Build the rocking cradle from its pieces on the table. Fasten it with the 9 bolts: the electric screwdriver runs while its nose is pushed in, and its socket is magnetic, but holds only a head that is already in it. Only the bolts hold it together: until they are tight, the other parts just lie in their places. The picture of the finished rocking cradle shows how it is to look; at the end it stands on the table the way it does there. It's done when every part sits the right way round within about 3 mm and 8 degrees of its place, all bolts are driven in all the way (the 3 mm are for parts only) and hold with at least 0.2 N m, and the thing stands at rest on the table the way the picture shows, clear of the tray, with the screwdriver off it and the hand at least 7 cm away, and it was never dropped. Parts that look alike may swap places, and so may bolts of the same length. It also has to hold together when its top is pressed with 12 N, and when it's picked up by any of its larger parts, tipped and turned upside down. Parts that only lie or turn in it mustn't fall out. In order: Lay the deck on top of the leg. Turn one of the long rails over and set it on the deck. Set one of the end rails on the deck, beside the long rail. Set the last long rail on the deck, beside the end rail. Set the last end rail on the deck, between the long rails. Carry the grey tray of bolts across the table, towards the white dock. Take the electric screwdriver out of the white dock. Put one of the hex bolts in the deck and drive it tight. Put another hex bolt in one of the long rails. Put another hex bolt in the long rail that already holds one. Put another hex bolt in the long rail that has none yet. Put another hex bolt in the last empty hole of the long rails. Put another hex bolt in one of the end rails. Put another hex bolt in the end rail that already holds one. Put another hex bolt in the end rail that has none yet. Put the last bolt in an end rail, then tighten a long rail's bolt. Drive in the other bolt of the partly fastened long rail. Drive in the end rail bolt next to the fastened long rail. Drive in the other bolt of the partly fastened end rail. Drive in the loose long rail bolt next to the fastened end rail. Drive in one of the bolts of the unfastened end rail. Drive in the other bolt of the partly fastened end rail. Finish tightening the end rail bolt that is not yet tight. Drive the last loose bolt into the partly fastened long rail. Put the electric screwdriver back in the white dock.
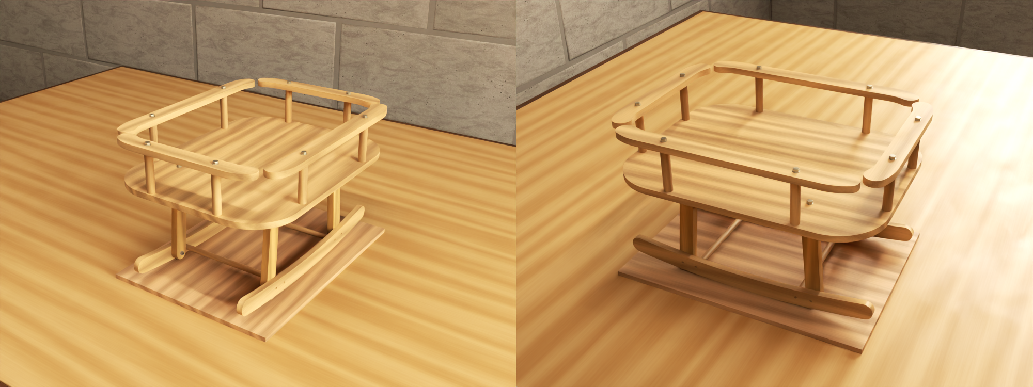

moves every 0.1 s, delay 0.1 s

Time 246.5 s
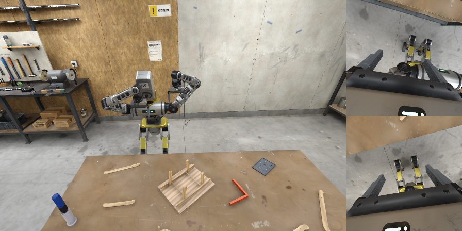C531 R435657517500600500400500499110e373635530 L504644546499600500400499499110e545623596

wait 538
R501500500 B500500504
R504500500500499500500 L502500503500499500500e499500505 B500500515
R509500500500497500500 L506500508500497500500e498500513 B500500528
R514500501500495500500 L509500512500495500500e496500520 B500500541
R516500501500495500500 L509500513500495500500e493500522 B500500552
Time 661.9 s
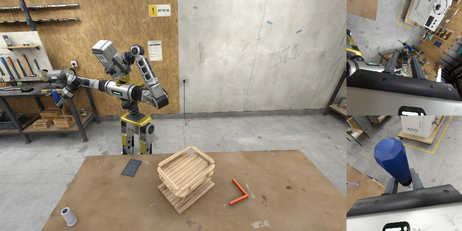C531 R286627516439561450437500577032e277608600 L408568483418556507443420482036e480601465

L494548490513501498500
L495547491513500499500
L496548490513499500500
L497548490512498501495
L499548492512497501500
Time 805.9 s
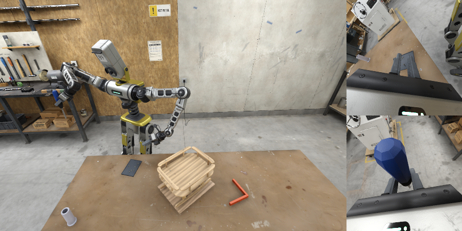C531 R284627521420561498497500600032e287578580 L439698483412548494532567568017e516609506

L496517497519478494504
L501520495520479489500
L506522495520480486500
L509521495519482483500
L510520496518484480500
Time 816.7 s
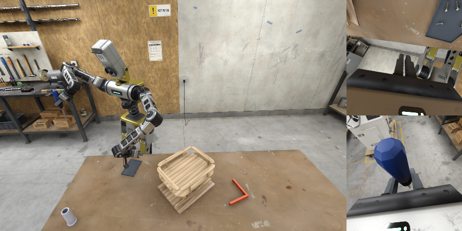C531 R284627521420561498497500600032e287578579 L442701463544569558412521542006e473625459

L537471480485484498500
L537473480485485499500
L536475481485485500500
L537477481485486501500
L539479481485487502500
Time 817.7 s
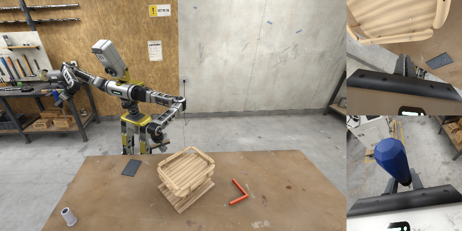C531 R284627521420561498497500600032e287578580 L484675440513596526405520476006e509619490

L547490480487490502500
L549493481487491500500
L548495481486491498500
L547498480486491497500e502505507
L549501478486491495500
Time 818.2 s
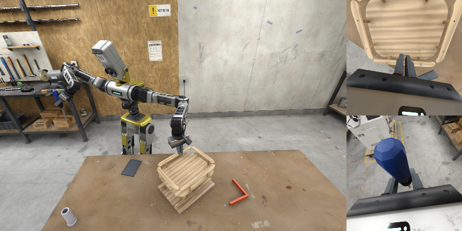C531 R284627521420561498497500600032e287579580 L510670428507600502411507455006e513622498

L550505478486491494500
L549508481486492493500
L546511484487492492500
L539517487488493493500
L529521490491495494500
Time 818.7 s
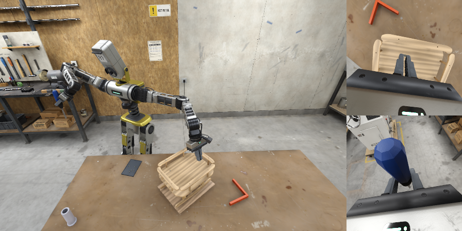C531 R284627521420561498497500600032e287579580 L537673417518596479421502439006e514623500

L518521494494497496500
L508517496497499498500e499504499
L502512498
L500507499
hold
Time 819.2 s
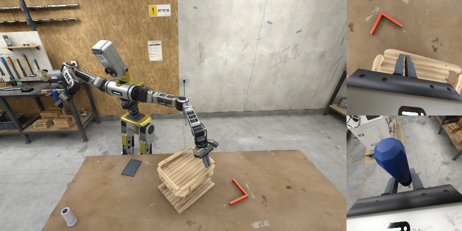C531 R284627521420561498497500600032e287579580 L546682414525592471424500435006e514624499

L499501500
L499501500
hold
hold
hold
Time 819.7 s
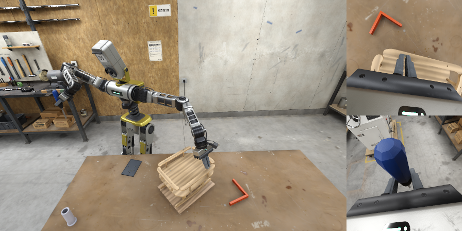C531 R284627521420561498497500600032e287579580 L546683414525592471424500435006e513624499

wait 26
L500501500499500500500
L500502500499500501500
L500503500499500502500
L500503499499500502500
L500503499499500501500
L500502500
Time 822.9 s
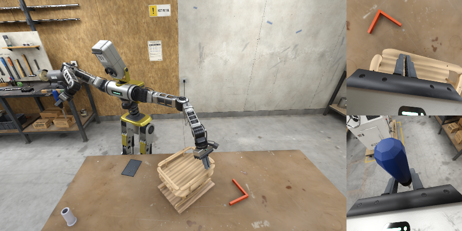C531 R284627521420561498497500600032e287579580 L546684414523592469424498435006e514624499

hold
L501501501
L500501500
hold
hold
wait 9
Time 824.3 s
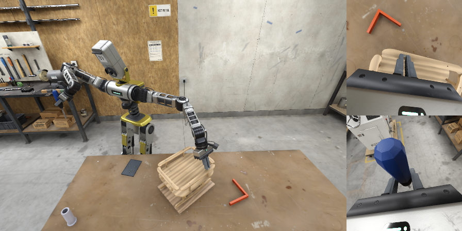C531 R284627521420561498497500600032e287579580 L545685413523592469424497435006e514625500

hold
hold
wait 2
L500500500
L500499500
L500498500
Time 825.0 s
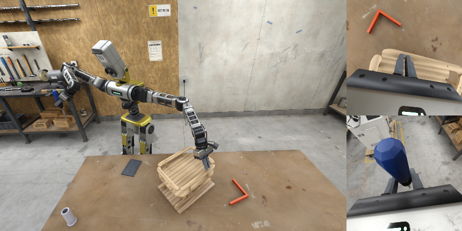C531 R284627521420561498497500600032e287579580 L545685413523592469424497435006e514625500

hold
L501499500
hold
hold
hold
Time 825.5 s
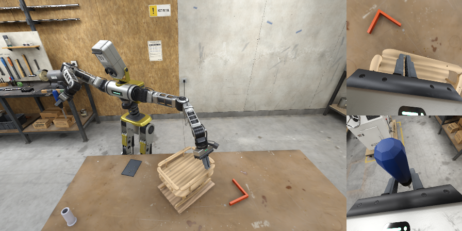C531 R284627521420561498497500600032e287579580 L546684413523592469424497435006e514624500

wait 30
L499500501
L499501501
hold
L500502501
hold
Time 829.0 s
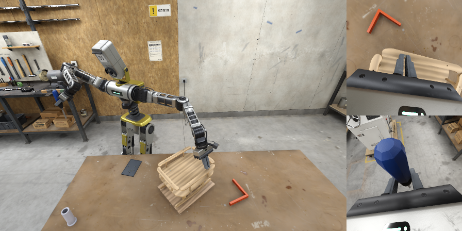C531 R284627521420561498497500600032e287579580 L545684414523592469424497435006e514625500

L500501500
L500501500
hold
hold
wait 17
L500501500
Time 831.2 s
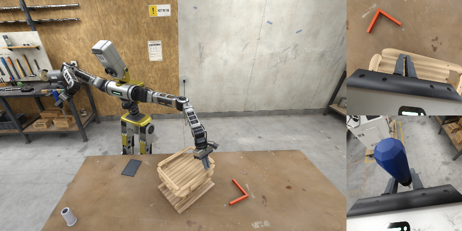C531 R284627521420561498497500600032e287579580 L545685414523592469424497435006e514625500

hold
L500502500
hold
L500501500
L500500500500500500514
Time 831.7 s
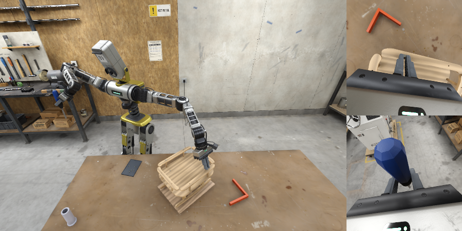C531 R284627521420561498497500600032e287579580 L545685414523592469424497435006e514625500

L500500500500500500507
hold
hold
hold
hold
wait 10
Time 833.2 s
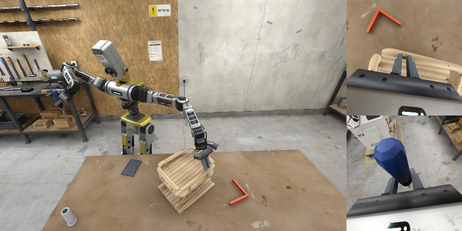C531 R284627521420561498497500600032e287579580 L545685414523592469424497435013e514625500

hold
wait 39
L500499500
L500496500
L498492499
L494486496499502501500
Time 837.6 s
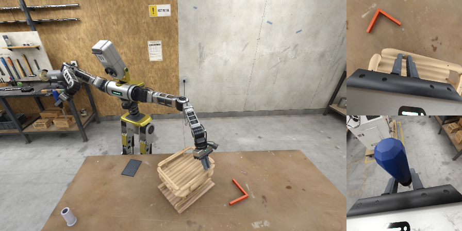C531 R284627521420561498497500600032e287579580 L545685414523592469424497435013e514625500

L487483492499504502500
L477482489498507502500
L468483484497510503500
L462488480497512504500
L456492477497514505500
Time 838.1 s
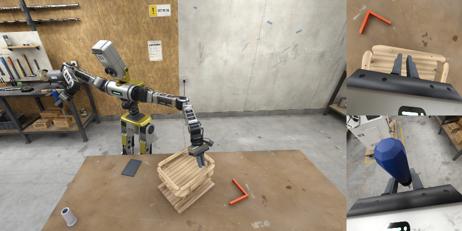C531 R284627521420561498497500600032e287579580 L535676409517592464418493443013e514624500

L452493479497515505500
L450494482498515505505
L448496484499515504500
L448498487500515504500
L448500491503515505500
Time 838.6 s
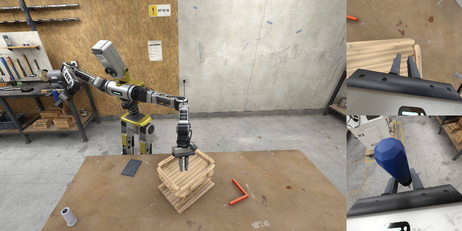C531 R284627521420561498497500600032e287579580 L508672399498591458406483469018e511622494

L448501495505516505500
L448501501507516504500
L449502508510516504500e487490481
L450505514514516505500
L452508519516517505500e482489477
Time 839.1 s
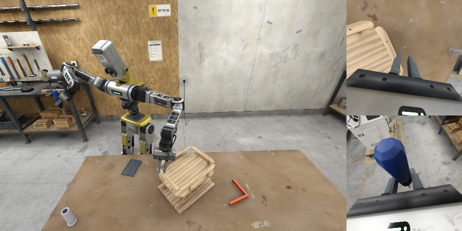C531 R284627521420560498497500600032e287578580 L479673398480594473403478495018e505618484

Re501501501 L455511525518518504500
L459512530518519502505e481494479
Re500502501 L464514534518520501500
L466515536517521500497e480495481
Re501503502 L470520537516521497500
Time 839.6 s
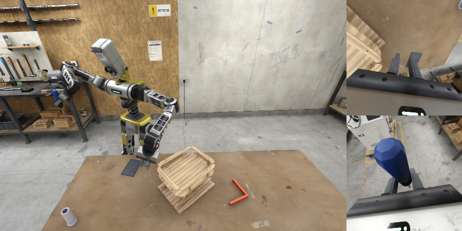C531 R284627521420560497497500600032e287577579 L455679413473595514407470521023e495615473

L472520536514522495500e477498482
L477524536513522492500
L477523534510522491500
L479526536508523489500
L480525534507523487500e467504483
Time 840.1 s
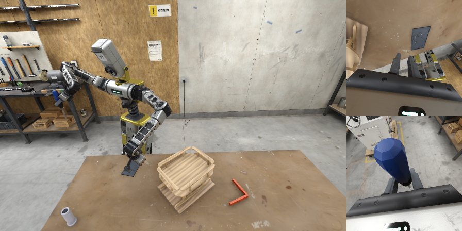C531 R284627521420561498497500600032e287577579 L441691434497589545418472550020e482615464

Re501503502 L482528533506523485500e462510483
L483530531504522483500
L484530529503522481500
L484529528503521480500
L486531527503519480500
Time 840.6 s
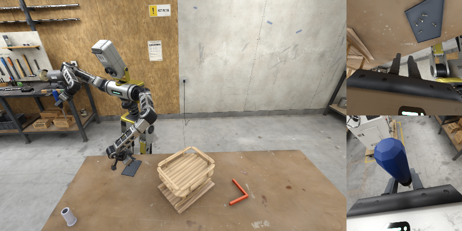C531 R284627521420561498497500600032e287578580 L431707452544578544441488580020e459622455

L487530523503517482500
L490529518502513486500
L493526514501509490500
L496522507501505495500
L498518502
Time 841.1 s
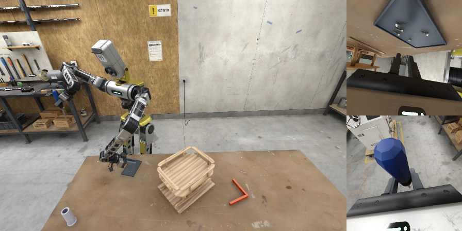C531 R284627521420561498497500600032e287578580 L425723464577557529465500594020e432639458

L500513500
L500507500
L500503500
hold
hold
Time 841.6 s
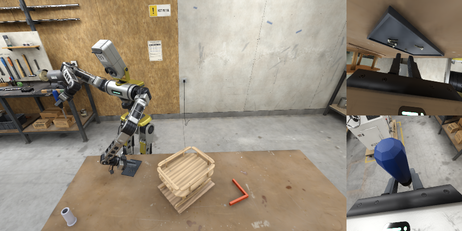C531 R284627521420561498497500600032e287578580 L425729464578556529466499594020e429644460

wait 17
L500500500500501500494
L500501500
L500502500
L500504500500500499497
L500505500
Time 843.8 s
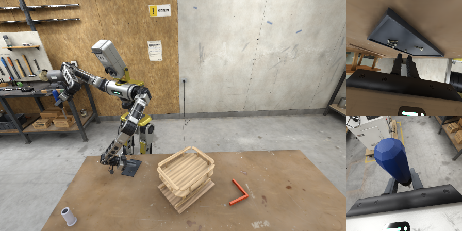C531 R284627521420561498497500600032e287578580 L425729464578556528467499594014e429644460

L500505499500500500500
L500504499
L499504500
L499504501
L500503501
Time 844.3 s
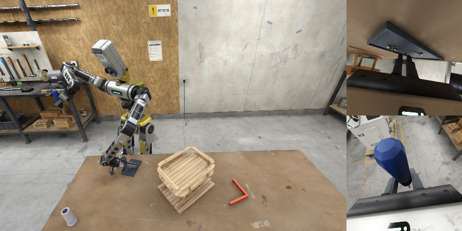C531 R284627521420561498497500600032e287578580 L424732464578556528467500594011e427646461

L500502500e504505501
L500501500
hold
hold
L500501500500500500489
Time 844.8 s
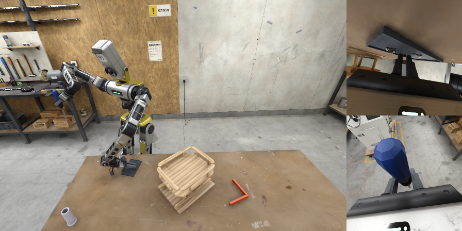C531 R284627521420561498497500600032e287578580 L424732464578556528467500594011e428648462

hold
hold
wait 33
L500498501
L501494501
L502488498499499501500
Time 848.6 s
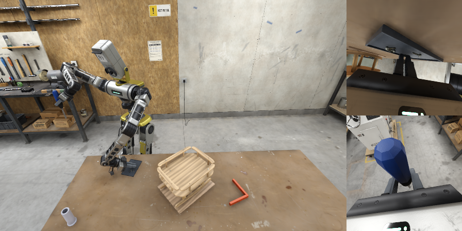C531 R284627521420561498497500600032e287578580 L424732465578556528467500594006e428648462

L503482495498498501500
L504477490496496501500
L507474484494494501500
L511473477491492502500
L515473472488490503500
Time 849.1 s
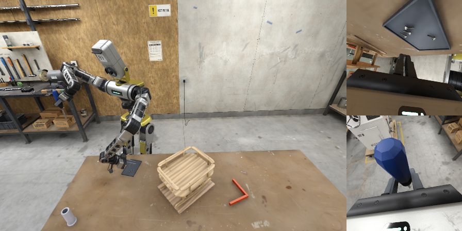C531 R284627521420561498497500600032e287578580 L427720459575560528460506591006e435639457

L519474469487488504500
L522475468486487504500e532472497
L523475468486487503500
L522474468486488503500
L522473467486488504500
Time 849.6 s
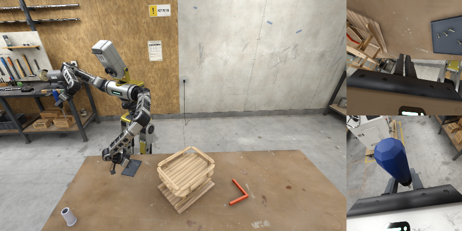C531 R284627521420561498497500600032e287578580 L437706441563573527439524575006e453624454

L523473466486487504500
L525473466485486503500
L526474466485487503500e522484507
L527476467486487504500
L528478468485486504500
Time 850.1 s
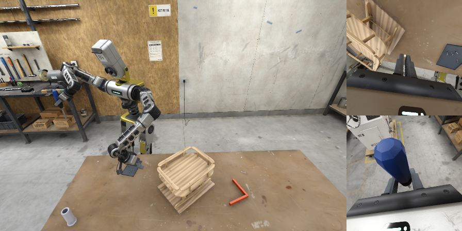C531 R284627521420560498497500600032e287578580 L450691422550584520421536549006e468615457

L529479470485485504500
L530477471485485504500
L533479472484485504500
L535483473484484504500
L538486475484483505500
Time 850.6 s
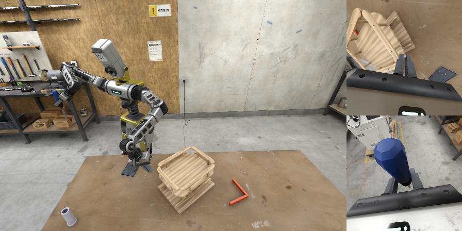C531 R284627521420561498497500600032e287577579 L467679405538592507408537513006e479611462

L541487476484483505500e517498511
Re500502501 L544489480484483504500
L544492485483482505500e520501515
L546495489483482505500
L546497491484482505500
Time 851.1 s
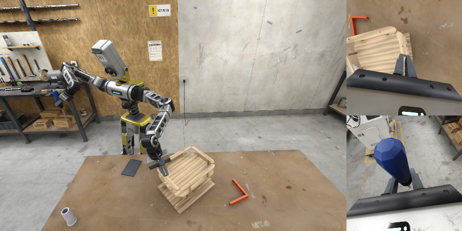C531 R284628521420561498497500600032e287578580 L490673393529595489408524471006e489612469

L546503495485482505500
L544507497486483505500
L537512500488486504500
L529515502490489503500
L519516502494492502500
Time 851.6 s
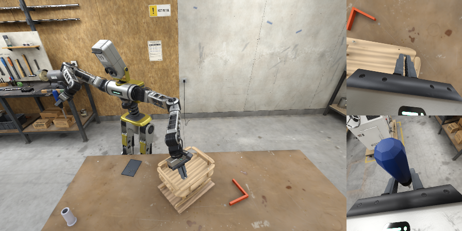C531 R284627521420561498497500600032e287578580 L513677391525593473420504440006e499616477

L510515501497496501500
L504512500
L502509500
L500505500500500501500
hold
